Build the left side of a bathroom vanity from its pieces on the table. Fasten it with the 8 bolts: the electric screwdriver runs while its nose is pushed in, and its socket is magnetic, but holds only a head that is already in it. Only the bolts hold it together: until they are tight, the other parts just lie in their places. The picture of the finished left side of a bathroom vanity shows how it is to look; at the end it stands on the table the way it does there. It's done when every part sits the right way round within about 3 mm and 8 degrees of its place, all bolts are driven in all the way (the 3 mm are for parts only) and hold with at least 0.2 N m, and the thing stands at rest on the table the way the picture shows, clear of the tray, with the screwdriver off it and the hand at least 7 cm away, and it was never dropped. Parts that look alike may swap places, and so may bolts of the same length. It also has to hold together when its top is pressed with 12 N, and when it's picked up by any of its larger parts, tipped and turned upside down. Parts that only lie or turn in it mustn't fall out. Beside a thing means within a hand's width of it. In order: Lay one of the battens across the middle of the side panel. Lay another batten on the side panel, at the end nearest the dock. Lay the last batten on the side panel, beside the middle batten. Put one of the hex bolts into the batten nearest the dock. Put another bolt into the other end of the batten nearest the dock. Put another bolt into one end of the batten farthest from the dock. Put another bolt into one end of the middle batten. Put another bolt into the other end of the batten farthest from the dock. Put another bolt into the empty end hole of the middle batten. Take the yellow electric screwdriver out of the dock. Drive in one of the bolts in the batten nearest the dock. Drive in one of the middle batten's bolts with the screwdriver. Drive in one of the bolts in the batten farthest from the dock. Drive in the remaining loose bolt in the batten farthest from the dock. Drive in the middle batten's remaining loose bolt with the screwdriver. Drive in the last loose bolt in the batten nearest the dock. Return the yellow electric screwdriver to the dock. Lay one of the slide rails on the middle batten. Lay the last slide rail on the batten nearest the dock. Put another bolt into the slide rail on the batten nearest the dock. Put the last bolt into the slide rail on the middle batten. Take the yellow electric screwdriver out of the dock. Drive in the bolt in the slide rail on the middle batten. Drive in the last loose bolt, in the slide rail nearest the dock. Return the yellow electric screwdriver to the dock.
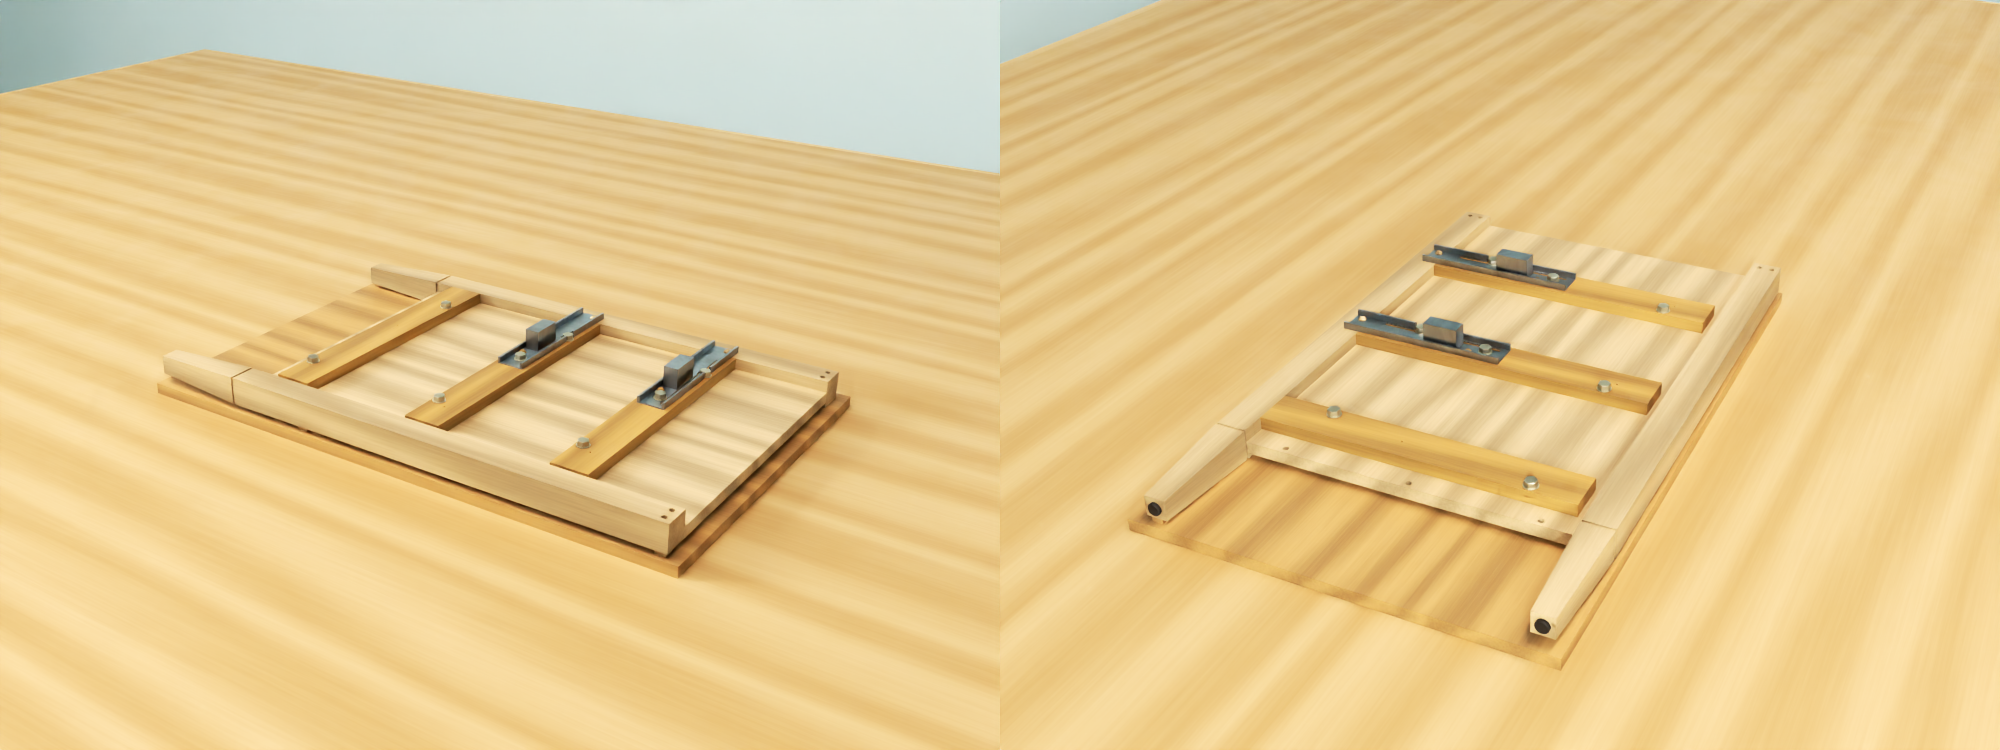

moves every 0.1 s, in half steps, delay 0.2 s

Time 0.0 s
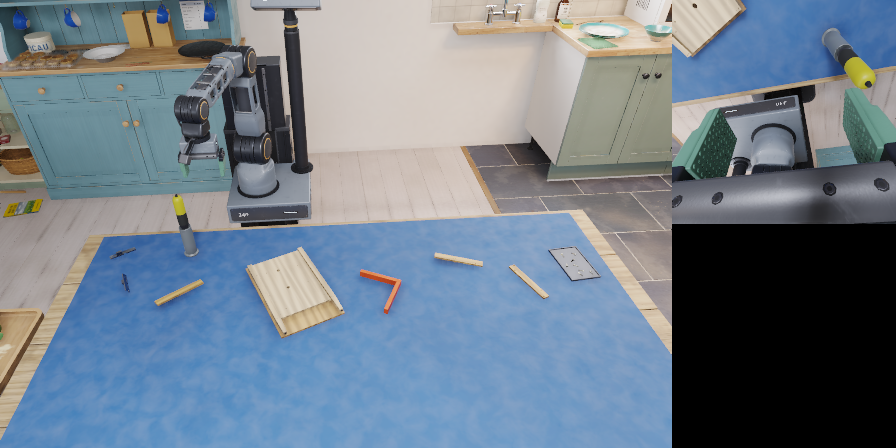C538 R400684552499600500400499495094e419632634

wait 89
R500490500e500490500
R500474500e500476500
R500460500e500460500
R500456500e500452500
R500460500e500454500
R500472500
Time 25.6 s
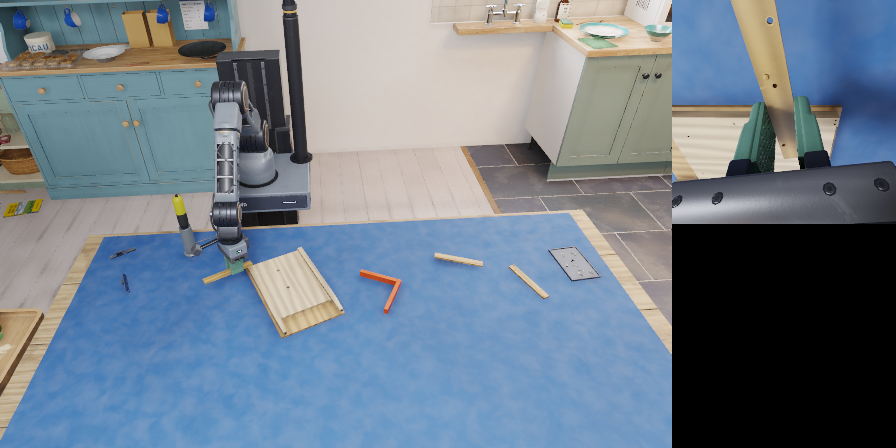C538 R420749520498600494443503582020e419641585

R607506500502508497500
R602510504501508496500
R594514503501508496500
R581518500502508497500
R568524501504508498500
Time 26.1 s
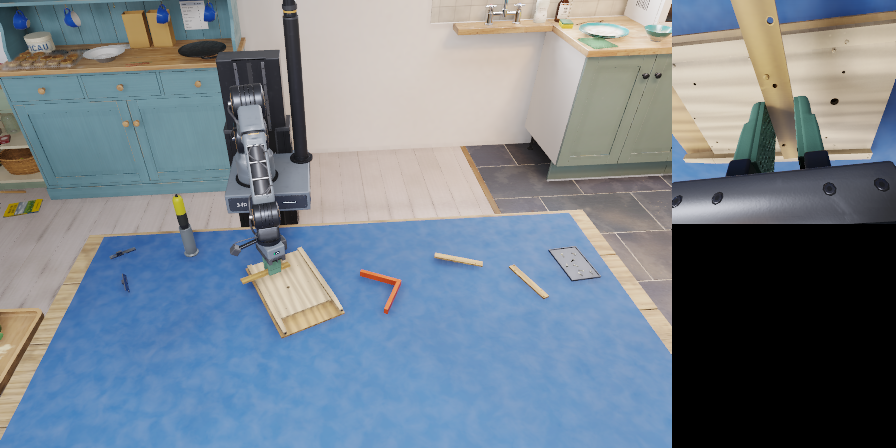C538 R448751520500600495449504586020e432644584

R554526502504506498500
R540530501504504498500
R526530500
R513528500
R503518500500500500500
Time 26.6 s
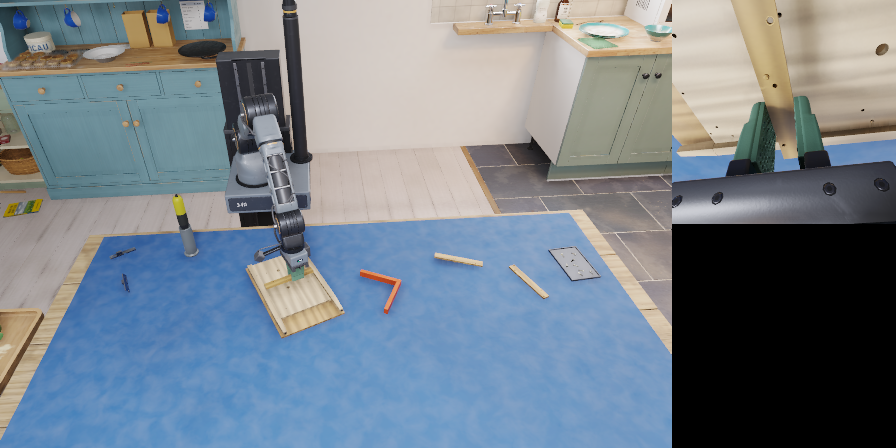C538 R463758520501600499454501589020e440650580

R500508500
hold
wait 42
R499506502502502501500
R498512503
R498512506
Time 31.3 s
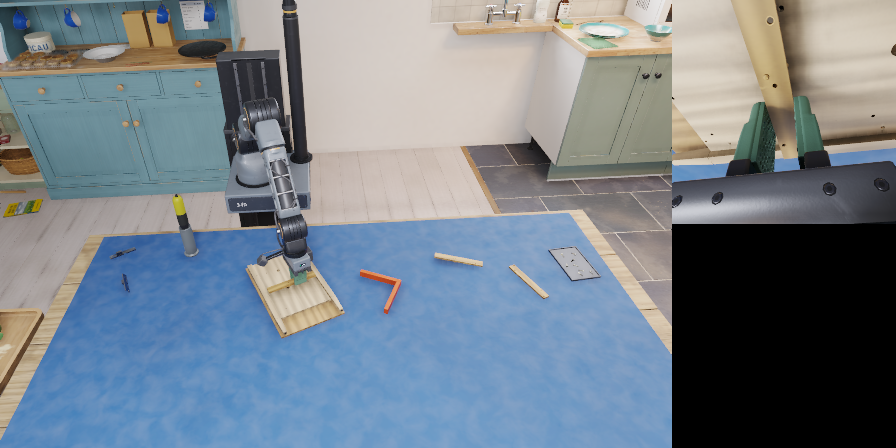C538 R464761520501600499454501589020e442653578

R496508505501500498500
R499508502
R500508500
R500504497
hold
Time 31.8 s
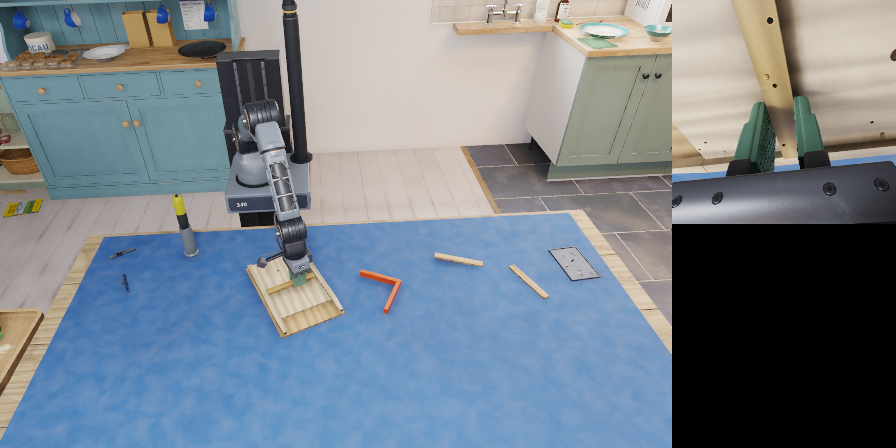C538 R464763521501600500455500589020e442654577

R498502499
R497502500
hold
R498502503
hold
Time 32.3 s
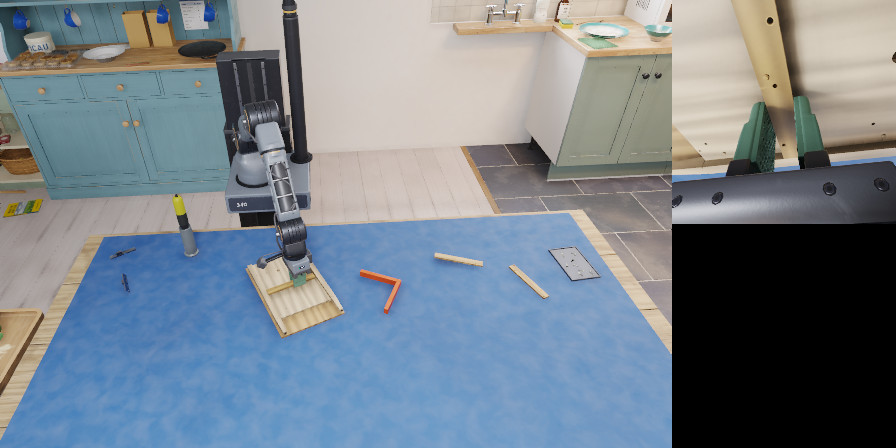C538 R464763520501600500455500589020e442654577

R500500500
R502500497
R502500497
R503500500
hold
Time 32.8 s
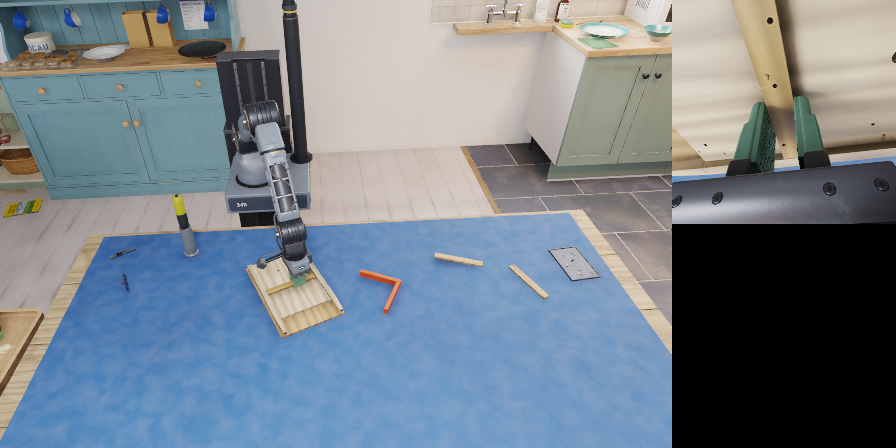C538 R464764521501600501455500590020e442655577

R502498501
R502498501
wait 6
R499500502
R497500500
R496500499
R497500498
hold
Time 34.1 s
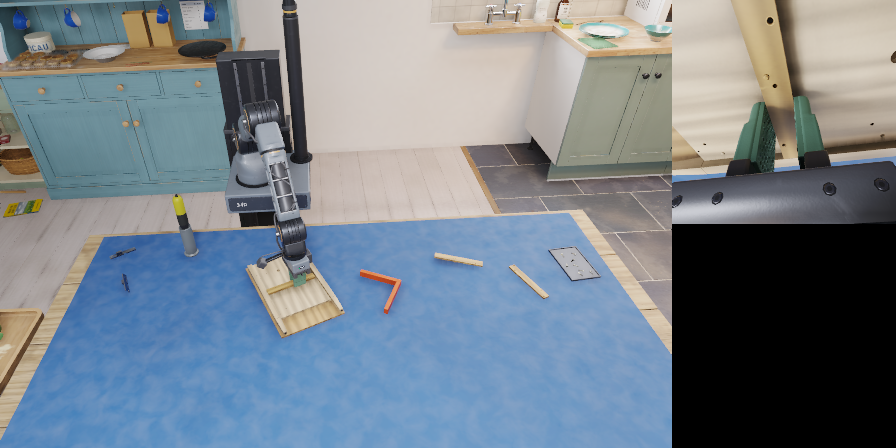C538 R464763521501600500455500589020e442654577

R500500497
R502500497
R504500498
R504498501
R503498502
R502498504
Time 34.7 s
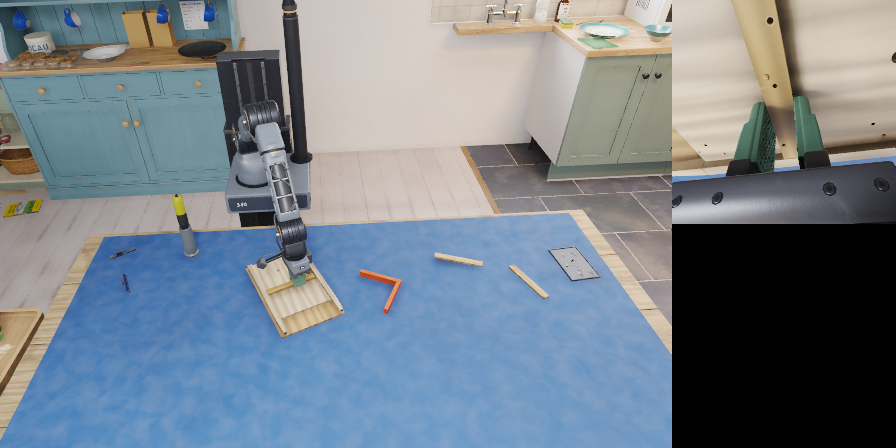C538 R464764521501600501455500590020e442655577

R499500504
R496502502
hold
R500502500
R503502500
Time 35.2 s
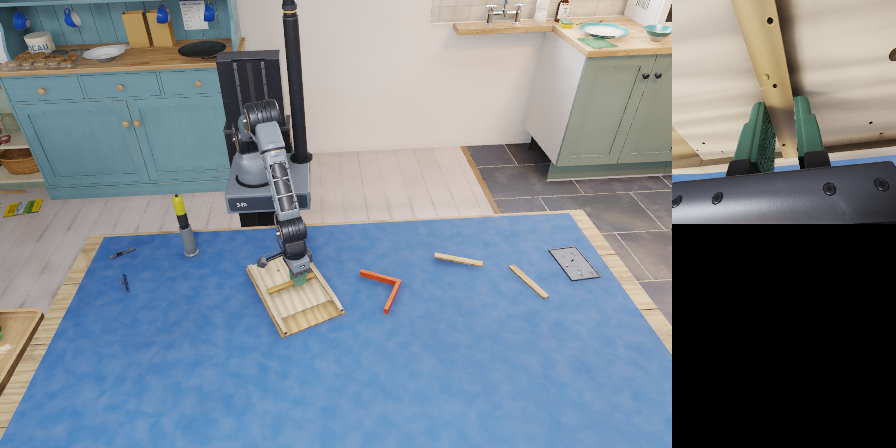C538 R464763521501600500455500589020e442654578

hold
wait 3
R500500500
R497500498
R495500496
R498500496
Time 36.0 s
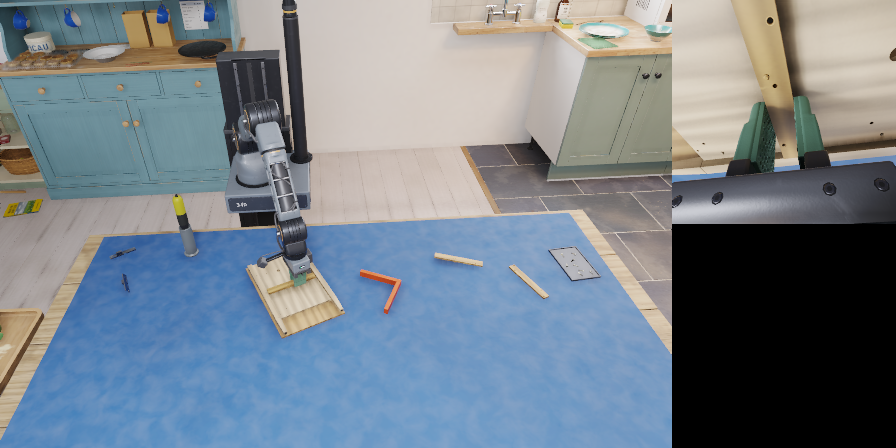C538 R464763521501600500455500589020e442654577

R502500497
R506500499
R504500501
R503500502
R502500504
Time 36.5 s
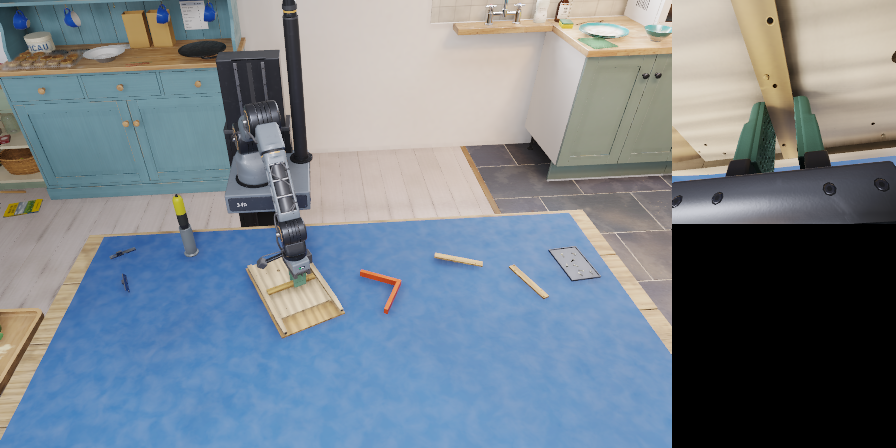C538 R464763521501600501455500590020e442655577

R499500504500500500500
R498500503
R496500499
R497500498
R498500496
